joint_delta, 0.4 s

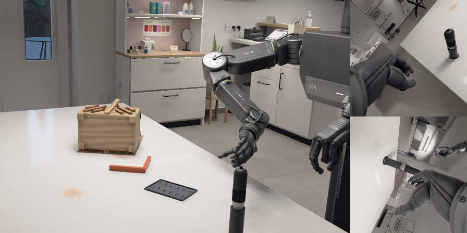R joints 77 28 -119 115 -24 -58 40, 508 11 158, 91 -6 -41, 11 99 8, 74, tips 13 -4 104, 18 82 105, 3 83 105, -10 84 102, -24 83 88. L joints 93 81 -93 107 79 -54 19, 517 381 271, 0 -1 -100, -98 18 0, 16, tips 13 -25 104, 20 -54 105, 5 -54 106, -8 -34 55, -18 -33 49. Torso joints 749. Base. Camera 1261 1039 622, -47 -85 -26, -88 47 4

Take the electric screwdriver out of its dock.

R484362457368415552444498t500501500i500499500m500498500r500498500l500499500 L501505502501499498500499t500500500i500501500m500500500r500500499l500500499 T499 B500500500
